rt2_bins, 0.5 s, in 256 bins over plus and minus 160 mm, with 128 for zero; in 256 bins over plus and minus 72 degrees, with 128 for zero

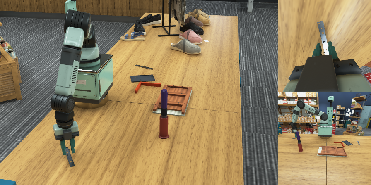R 94 -524 35, 0 0 -100, -83 -56 0, 26. Camera 688 -1697 901, -21 88 -43, 97 23 -1

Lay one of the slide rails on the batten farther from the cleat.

0 128 127 123 128 128 128 185
